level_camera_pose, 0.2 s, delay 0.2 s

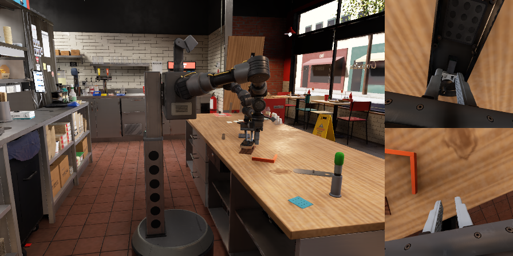R 358 363 1440, 0 100 0, -10 0 -100, 25. L 402 444 1830, 8 99 15, -93 2 37, 27. Base. Camera 1272, 0 19 98, 100 0 0
R590591610500600500490500400025 L600611708508599515407502537027 B500500500

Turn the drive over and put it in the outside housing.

R589591610 L601612708504600508407501537000
